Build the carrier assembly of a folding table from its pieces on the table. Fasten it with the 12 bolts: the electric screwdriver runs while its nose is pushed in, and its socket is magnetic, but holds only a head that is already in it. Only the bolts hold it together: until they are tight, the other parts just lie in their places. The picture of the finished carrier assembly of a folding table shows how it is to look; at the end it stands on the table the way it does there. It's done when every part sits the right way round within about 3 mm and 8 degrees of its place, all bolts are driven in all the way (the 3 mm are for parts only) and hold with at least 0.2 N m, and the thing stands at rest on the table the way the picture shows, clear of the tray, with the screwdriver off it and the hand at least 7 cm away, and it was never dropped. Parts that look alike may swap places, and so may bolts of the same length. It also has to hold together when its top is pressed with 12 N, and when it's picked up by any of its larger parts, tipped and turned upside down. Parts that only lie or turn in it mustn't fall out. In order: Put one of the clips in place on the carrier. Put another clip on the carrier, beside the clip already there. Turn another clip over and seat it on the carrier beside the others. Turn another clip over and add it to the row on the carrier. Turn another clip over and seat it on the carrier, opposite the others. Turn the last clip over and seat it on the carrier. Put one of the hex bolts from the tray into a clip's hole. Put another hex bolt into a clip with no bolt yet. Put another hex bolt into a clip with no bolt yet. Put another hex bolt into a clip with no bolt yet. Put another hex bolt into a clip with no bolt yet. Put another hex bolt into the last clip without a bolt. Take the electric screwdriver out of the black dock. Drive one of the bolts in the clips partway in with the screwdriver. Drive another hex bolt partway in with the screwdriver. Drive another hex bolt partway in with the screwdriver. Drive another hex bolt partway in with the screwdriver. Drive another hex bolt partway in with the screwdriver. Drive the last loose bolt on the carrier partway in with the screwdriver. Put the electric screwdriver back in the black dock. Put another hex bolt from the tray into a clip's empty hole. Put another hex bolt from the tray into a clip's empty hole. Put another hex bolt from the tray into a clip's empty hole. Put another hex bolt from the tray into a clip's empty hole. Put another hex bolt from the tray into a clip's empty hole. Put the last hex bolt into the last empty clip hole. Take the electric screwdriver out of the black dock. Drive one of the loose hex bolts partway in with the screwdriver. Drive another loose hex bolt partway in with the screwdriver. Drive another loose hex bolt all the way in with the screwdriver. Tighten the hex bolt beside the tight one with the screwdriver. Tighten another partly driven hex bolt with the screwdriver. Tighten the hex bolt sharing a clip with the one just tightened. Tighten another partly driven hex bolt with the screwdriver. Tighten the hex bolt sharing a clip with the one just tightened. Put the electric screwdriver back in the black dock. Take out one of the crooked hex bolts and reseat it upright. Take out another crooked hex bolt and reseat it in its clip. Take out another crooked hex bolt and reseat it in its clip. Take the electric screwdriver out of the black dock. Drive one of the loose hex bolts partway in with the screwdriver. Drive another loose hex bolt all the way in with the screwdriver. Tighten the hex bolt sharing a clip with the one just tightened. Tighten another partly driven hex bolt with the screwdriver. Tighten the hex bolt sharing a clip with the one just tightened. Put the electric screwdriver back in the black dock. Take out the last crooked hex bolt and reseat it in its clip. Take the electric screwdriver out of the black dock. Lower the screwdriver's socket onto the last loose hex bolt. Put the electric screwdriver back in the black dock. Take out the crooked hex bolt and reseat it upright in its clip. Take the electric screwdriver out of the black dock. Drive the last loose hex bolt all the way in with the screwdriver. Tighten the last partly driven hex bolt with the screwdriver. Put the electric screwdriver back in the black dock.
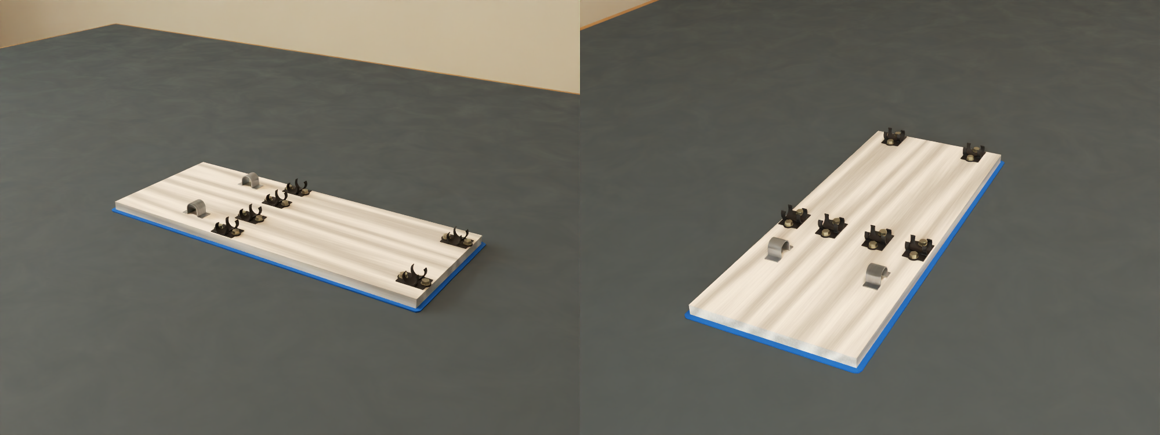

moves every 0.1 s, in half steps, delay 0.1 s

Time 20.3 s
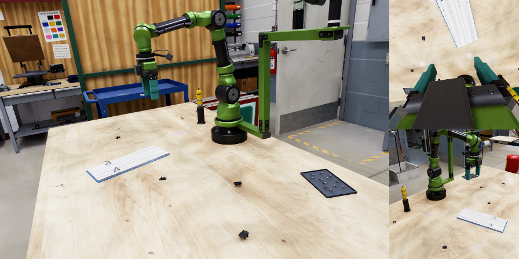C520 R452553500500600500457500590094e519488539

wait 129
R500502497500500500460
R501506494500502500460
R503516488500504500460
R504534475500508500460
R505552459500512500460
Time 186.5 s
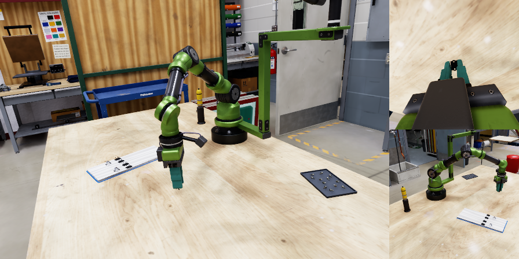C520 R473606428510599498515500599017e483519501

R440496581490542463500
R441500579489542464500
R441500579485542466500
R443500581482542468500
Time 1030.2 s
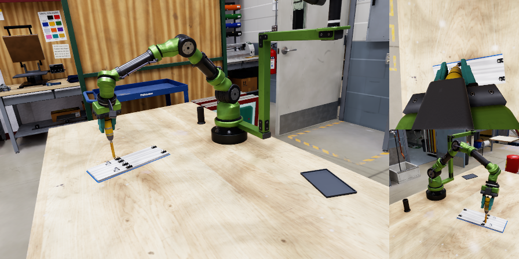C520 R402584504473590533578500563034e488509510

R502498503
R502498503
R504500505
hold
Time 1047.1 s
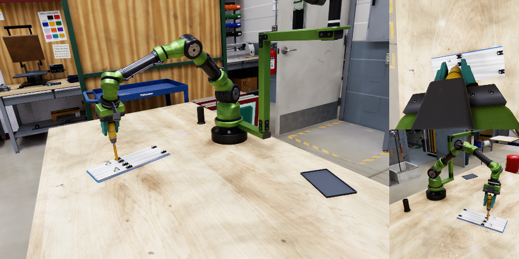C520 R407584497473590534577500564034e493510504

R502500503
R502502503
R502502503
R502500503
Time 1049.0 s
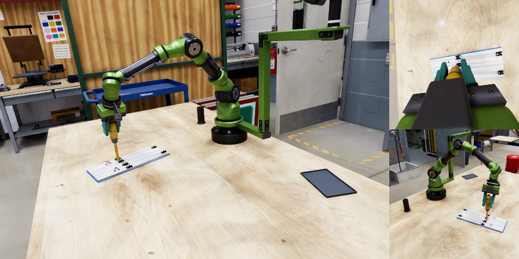C520 R408585498473590534577500564034e493509504

R503498500500506500500
R503498500500506500500
R500498500500504500500
R500498500
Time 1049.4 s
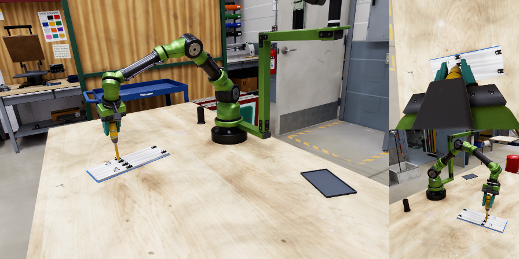C520 R408584498474590535579500561034e493510504

R500498500500502500500
hold
hold
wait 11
R500500500500496500500
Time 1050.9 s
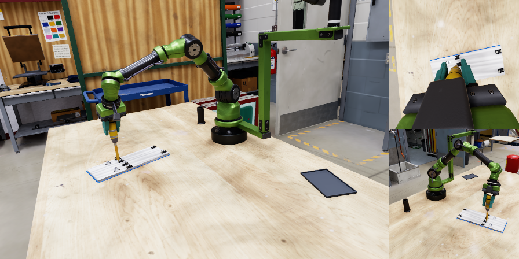C520 R408584498474590535580500560034e493510503

hold
hold
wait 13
R500502500
R500504500
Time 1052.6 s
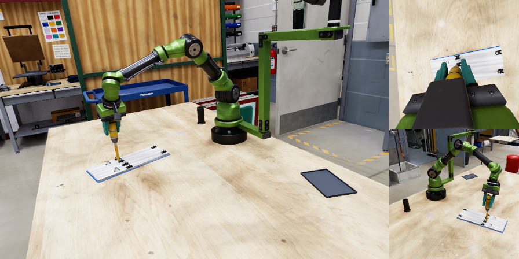C520 R408585498473590534579500562034e493509504

R500506500
R500506500
R501504502500502500500
R501502504500504500500
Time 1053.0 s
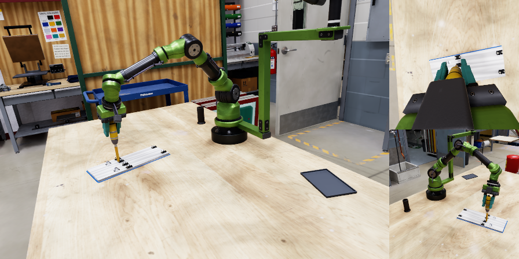C520 R408586498473590534579500561034e493510503

hold
hold
R501502502
hold
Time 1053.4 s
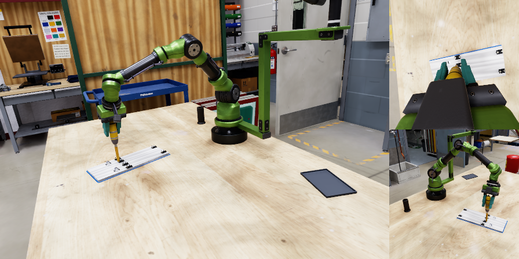C520 R408586498474590534580500560034e493510504

hold
hold
hold
hold
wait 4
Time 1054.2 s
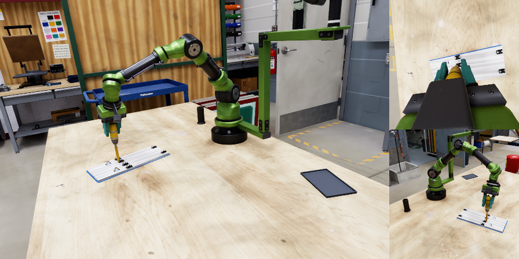C520 R408586498474590534580500560034e493510504

hold
hold
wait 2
R501500502
R501498502
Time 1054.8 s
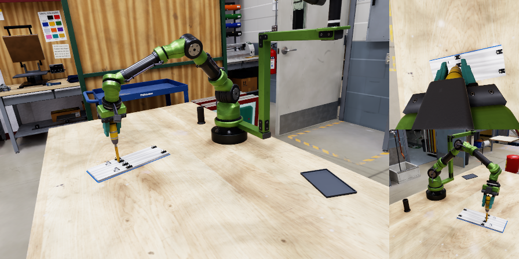C520 R408586498474590534580500560034e493510504

hold
R497496500
R499494498
R499494498
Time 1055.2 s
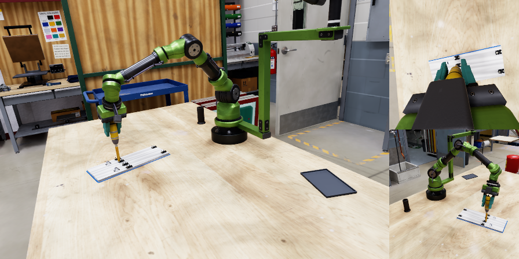C520 R408586499474590535580499560034e493510503

R500494500
R500494500
R500494500
R499492498
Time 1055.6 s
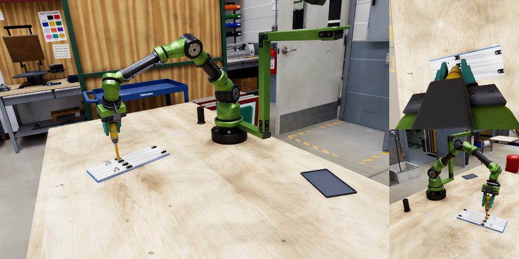C520 R408585499474590535580500560034e493510504

R500490500
R500488500
R494492492500498500500
R489496481500496500500
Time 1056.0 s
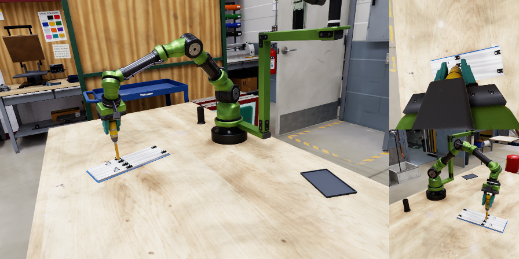C520 R408583498474590535580500560034e493509504

R488500479500494497500
R489502481
R492500489500496500500
hold
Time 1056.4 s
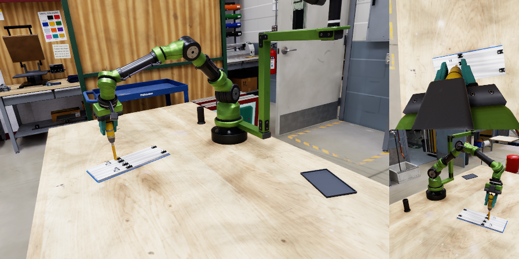C520 R405583494474590534578498563034e491512502

hold
hold
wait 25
R501500502
R502500503
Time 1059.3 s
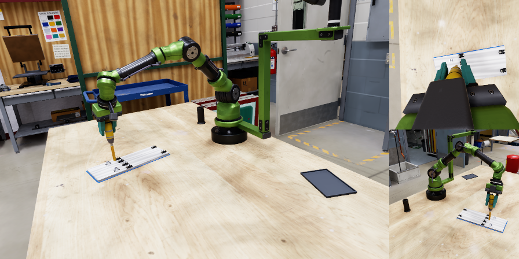C520 R405583494473590534577499564034e491512502

R502500503
R502500503
R502500503
R502500503
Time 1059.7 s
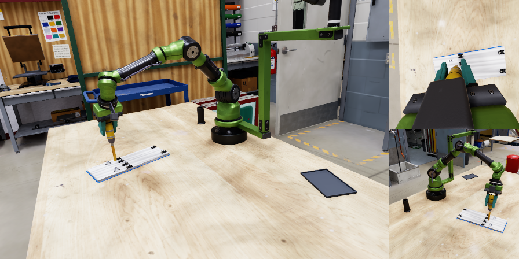C520 R406584495473590534577499564034e491511503

R502500503
R504500505
R504500505
R502500503
